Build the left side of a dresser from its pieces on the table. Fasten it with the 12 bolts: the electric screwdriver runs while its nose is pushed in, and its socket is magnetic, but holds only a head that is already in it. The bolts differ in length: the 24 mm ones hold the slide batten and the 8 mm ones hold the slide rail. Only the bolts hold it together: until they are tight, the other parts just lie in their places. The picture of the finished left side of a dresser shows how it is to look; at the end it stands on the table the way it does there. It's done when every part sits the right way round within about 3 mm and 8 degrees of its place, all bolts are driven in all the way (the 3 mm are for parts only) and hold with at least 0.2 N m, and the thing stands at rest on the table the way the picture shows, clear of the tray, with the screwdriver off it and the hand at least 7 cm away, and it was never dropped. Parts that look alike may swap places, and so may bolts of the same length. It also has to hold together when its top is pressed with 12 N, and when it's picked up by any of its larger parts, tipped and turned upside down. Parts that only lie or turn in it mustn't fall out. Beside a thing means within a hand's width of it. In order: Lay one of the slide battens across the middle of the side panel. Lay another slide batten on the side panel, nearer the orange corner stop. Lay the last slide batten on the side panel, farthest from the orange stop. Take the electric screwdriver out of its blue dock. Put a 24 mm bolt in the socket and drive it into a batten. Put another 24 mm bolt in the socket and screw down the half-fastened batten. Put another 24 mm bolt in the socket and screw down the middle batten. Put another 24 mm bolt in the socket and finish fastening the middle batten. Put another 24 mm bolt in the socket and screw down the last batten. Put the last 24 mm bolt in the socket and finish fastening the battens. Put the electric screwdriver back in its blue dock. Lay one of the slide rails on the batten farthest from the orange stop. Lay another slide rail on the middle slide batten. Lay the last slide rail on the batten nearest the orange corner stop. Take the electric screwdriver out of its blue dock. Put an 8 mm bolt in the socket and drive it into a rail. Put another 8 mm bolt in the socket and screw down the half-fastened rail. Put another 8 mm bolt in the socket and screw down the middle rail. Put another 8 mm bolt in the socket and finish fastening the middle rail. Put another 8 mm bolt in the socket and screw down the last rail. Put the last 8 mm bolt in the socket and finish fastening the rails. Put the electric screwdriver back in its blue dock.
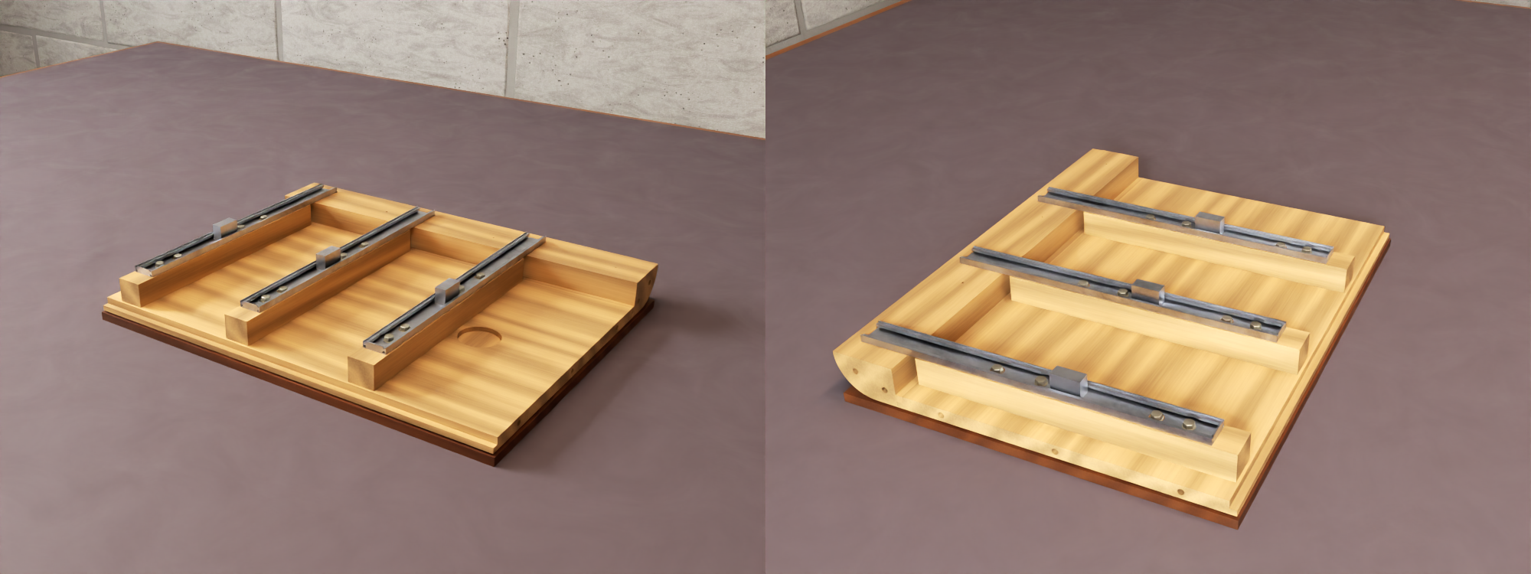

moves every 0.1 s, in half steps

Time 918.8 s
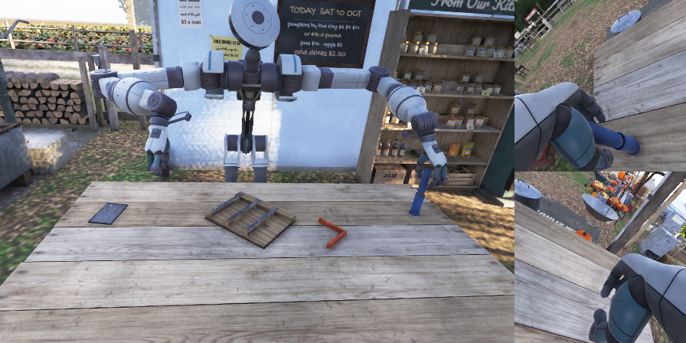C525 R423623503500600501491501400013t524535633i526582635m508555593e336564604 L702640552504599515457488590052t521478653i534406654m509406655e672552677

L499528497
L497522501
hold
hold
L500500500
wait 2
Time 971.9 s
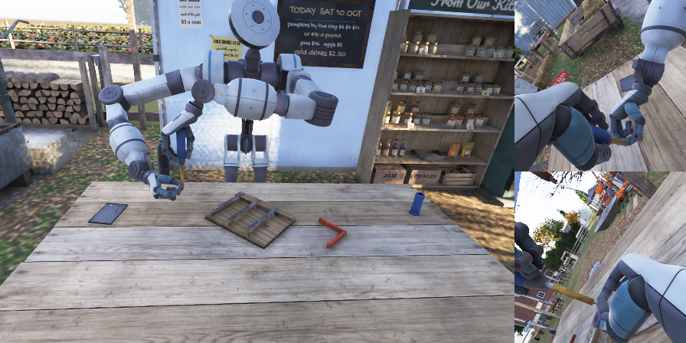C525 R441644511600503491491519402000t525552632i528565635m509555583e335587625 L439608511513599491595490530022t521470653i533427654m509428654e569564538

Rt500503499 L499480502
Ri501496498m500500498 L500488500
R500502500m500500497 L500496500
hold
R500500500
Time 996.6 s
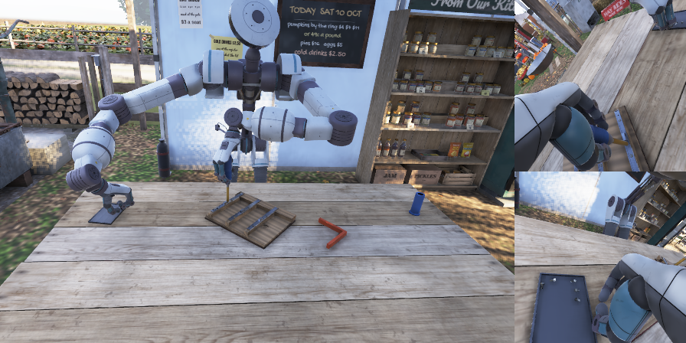C525 R371679520499600506562496579000t524546633i527571635m509554593e347591595 L480645542520598504542488590022t521469653i533426654m509427654e596586550

hold
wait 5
L500500500
L501500496
L501502496
L502502501
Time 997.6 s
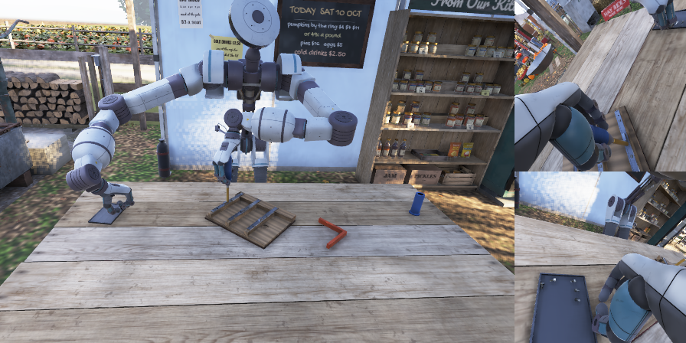C525 R371679520499600506562496579000t524546633i527571635m509554593e347591595 L480646542520598504542488590022t521469653i533426654m509427654e596587550

L501502507
L498502506
L494502500
L495500496
L501502496e501494498
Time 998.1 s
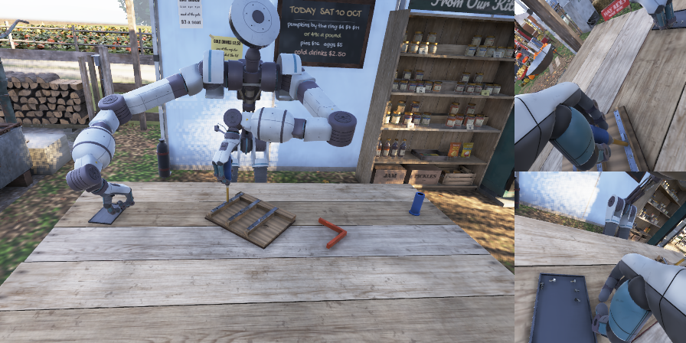C525 R371679520499600506562496579000t524546633i527571635m509554593e347591595 L480646542520598504542488590022t521469653i533426654m509427654e595587550

L506502500i498511496
L503502503
L496502505
L496504500
L498504495
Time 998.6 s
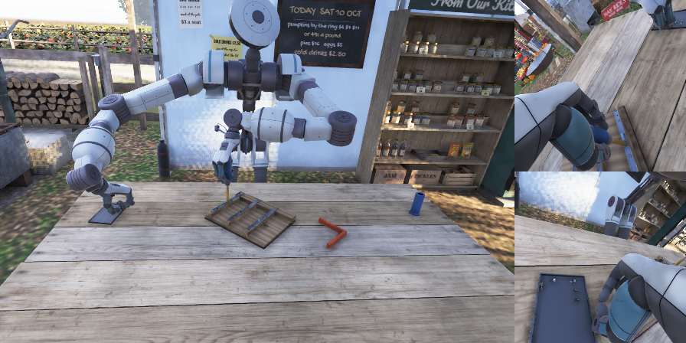C525 R371679520499600506562496579000t524546633i527571635m509554593e347592595 L480646543520598503542488590022t521469653i533426654m509427654e595586549

L501504492
L501504496
L500504500
hold
L500506500
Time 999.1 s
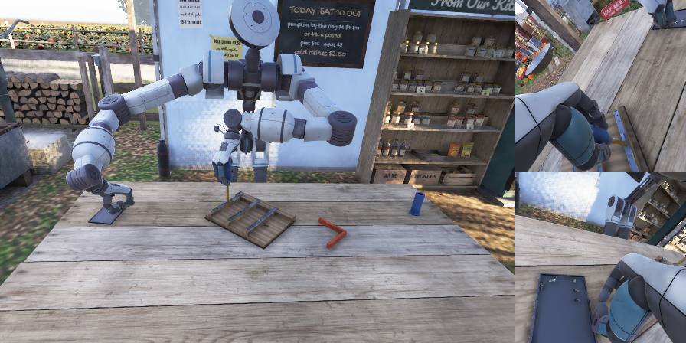C525 R371679520499600506562496579000t524546633i527571635m509554593e347592595 L480646542520598504542488590022t521469653i533426654m509427654e595587549

hold
hold
hold
hold
L502504501
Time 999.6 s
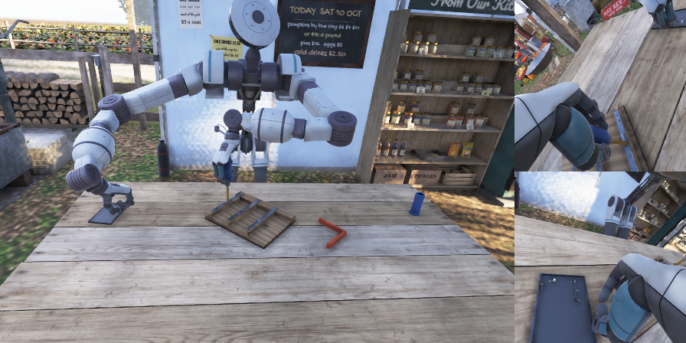C525 R371679520499600506562496579000t524546633i527571635m509554593e347592595 L480646542520598504542488590022t521469653i533426654m509427654e596587549

hold
hold
hold
L501506498
hold
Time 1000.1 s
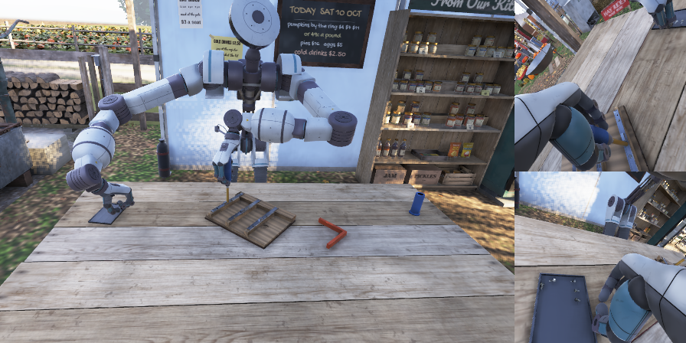C525 R371679520499600506562496579000t524546633i527571635m509554593e347592595 L480647542520598504542488590022t521469653i533426654m509427654e596587550

hold
hold
hold
L500504500
L500506500
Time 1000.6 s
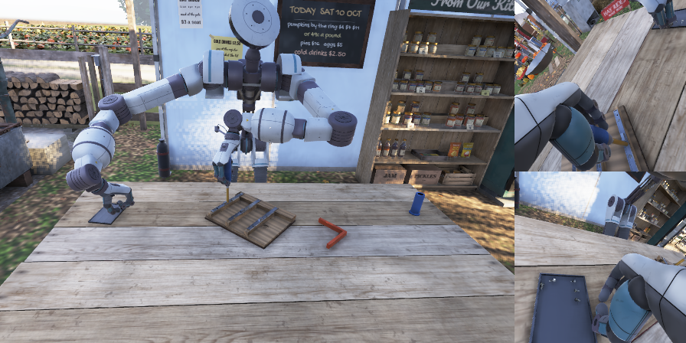C525 R371679520499600506562496579000t524546633i527571635m509554593e347592595 L480647542520598504542488590022t521469653i533426654m509427654e596587550

hold
L502506501
hold
hold
hold
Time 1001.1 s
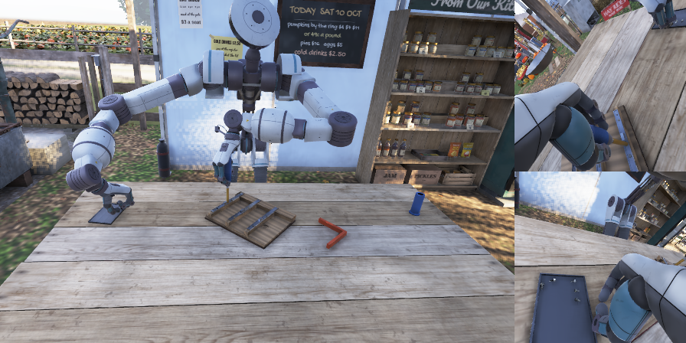C525 R371679520499600506562496579000t524546633i527571635m509554593e347592595 L480647542520598504542488590022t521469653i533426654m509427654e596587550

hold
hold
hold
hold
hold
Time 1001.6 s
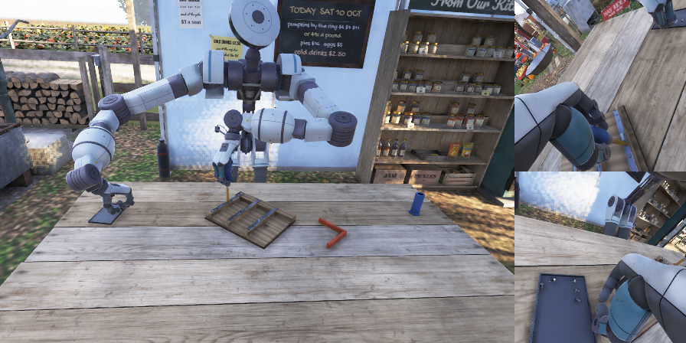C525 R371679520499600506562496579000t524546633i527571635m509554593e347592595 L480647542520598504542488590022t521469653i533426654m509427654e596587550

L501506498
hold
hold
hold
hold
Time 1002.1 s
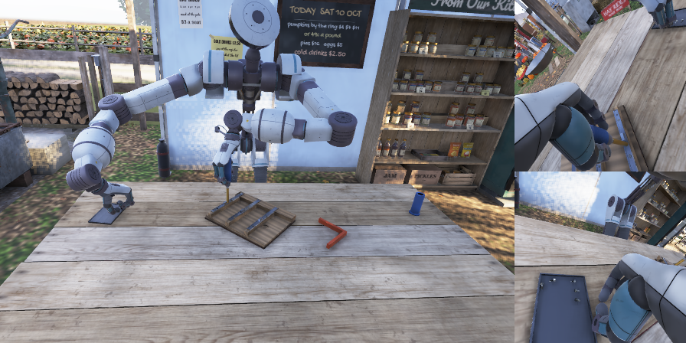C525 R371679520499600506562496579000t524546633i527571635m509554593e347592595 L480647542520598504542488590022t521469653i533426654m509427654e596587550

L501506498
Li498512496
Lt494474492i498514495m500508496
Lt492474492
Lm500510495
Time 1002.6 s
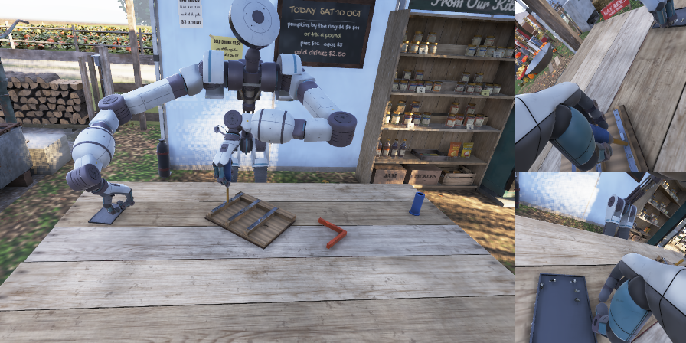C525 R371679520499600506562496579000t524546633i527571635m509554593e347592595 L480647542520598504541488590021t523469653i533426654m508428654e596587550

hold
L502506501i498512496
hold
L500506500
hold
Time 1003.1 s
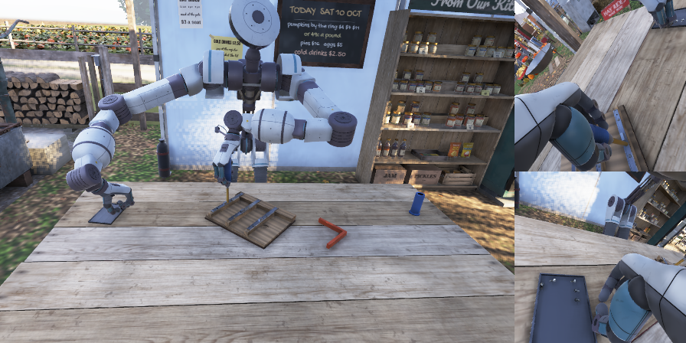C525 R371679520499600506562496579000t524546633i527571635m509554593e347592595 L480647542520598504542488590021t522469653i534426654m509428654e596587550

hold
L501508498
hold
hold
hold
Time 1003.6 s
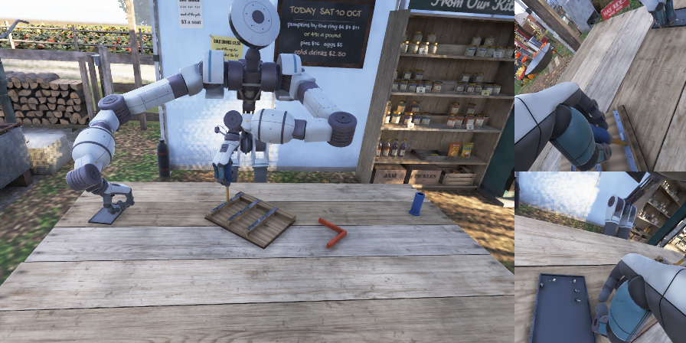C525 R371679520499600506562496579000t524546633i527571635m509554593e347592595 L480648542520598504542488590021t522469653i534426654m509428654e596588550

Lt498474492
hold
hold
hold
hold
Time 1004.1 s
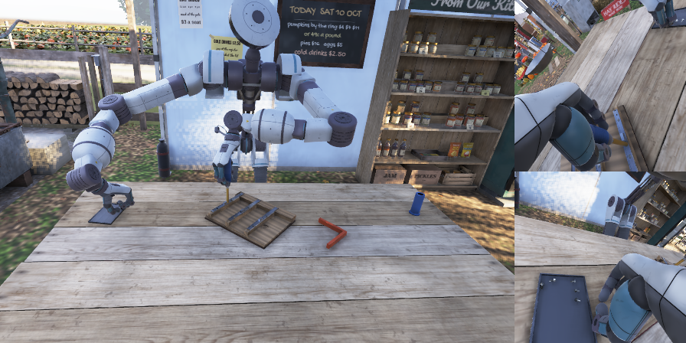C525 R371679520499600506562496579000t524546633i527571635m509554593e347592595 L480648542520598504542488590021t521469653i534426654m509428654e596588550

hold
hold
hold
hold
L500502500498496499500
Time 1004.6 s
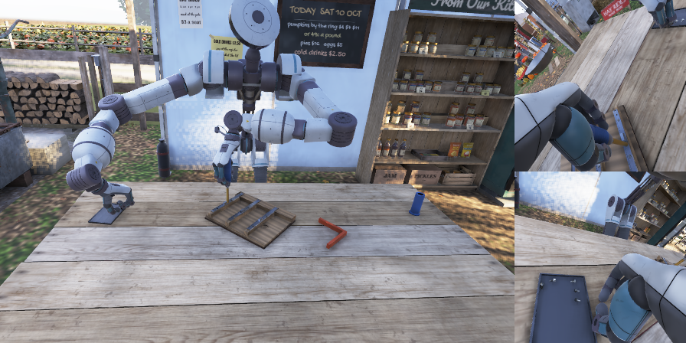C525 R371679520499600506562496579000t524546633i527571635m509554593e347592595 L480648542520598504542488590021t521469653i534426654m509428654e596588550

L500498500498490499500
L500496500500488500500
L503496499500488500500
L503494499500488500500e491498496
L502492501498486499500
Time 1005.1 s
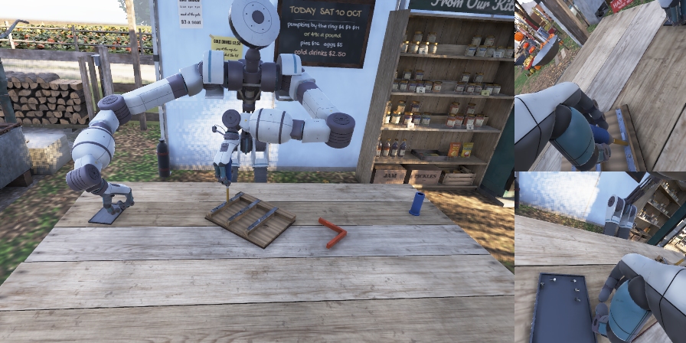C525 R371679520499600506562496579000t524546633i527571635m509554593e347592595 L481647542519598506532488594022t521469652i534426654m509427654e594589549

L502492501498494499500
L499492502500506500500
L499492502500516500500
L501494503500518500500
L502494501500508500500
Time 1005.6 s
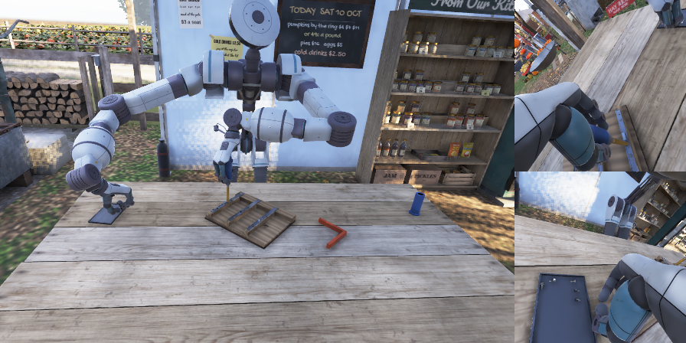C525 R371679520499600506562496579000t524546633i527571635m509554593e347592595 L481645542520598504538489592022t521469652i534426654m509427654e595587549

L500494500500494500500
L498494499500490500500
L499492497500492500500
L501492498
L500492500
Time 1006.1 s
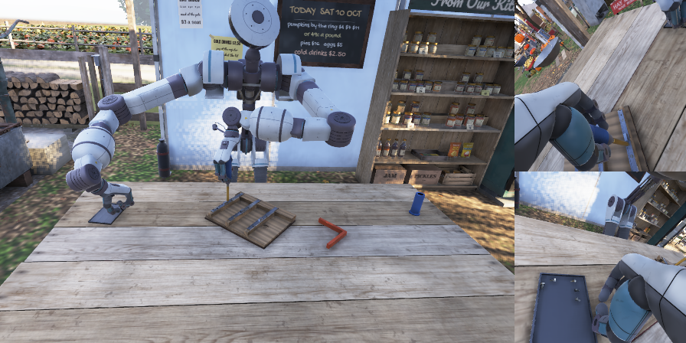C525 R371679520499600506562496579000t524546633i527571635m509554593e347592595 L481644542519598505533489594022t521469652i534426654m509427654e594587549

L499494502e497490497
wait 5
Lt500474493
hold
hold
hold
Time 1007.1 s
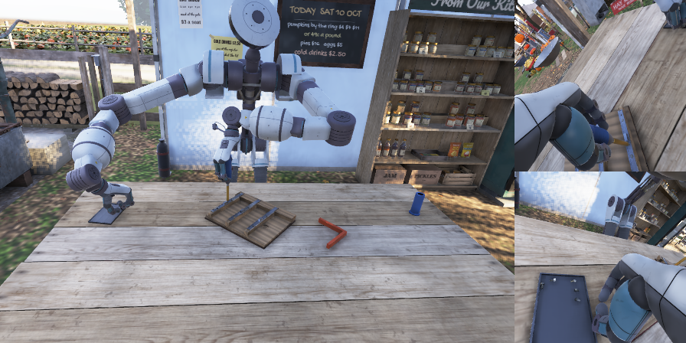C525 R371679520499600506562496579000t524546633i527571635m509554593e347592595 L481644542519598505533489594022t521469653i534426654m509427654e594586549

hold
hold
hold
hold
hold
hold
hold
hold
hold
hold
hold
hold
hold
hold
Lt501474492
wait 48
Li498512495
hold
hold
hold
hold
hold
hold
hold
R499500502
R491506507
